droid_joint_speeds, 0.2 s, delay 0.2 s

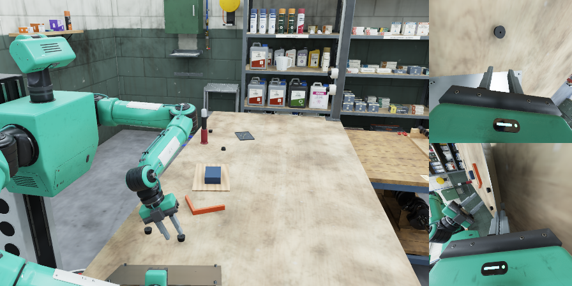R joints 82 60 -109 80 -19 71 -21, 568 -304 66, -18 89 -42, 8 -42 -91, 1. L joints 91 0 -103 97 66 -86 22, 536 -118 84, 41 8 -91, 89 18 41, 34. Torso joints 558. Base. Camera 850 -977 720, -19 92 -35, 98 21 0

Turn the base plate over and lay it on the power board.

[0.15, 0.11, 0.02, 0.19, -0.08, -0.15, 0.24, 1.00, 0.00, 0.00, 0.00, 0.00, 0.00, 0.00, 0.00, 0.69, 0.000, 0.000, 0.000, 0.00]
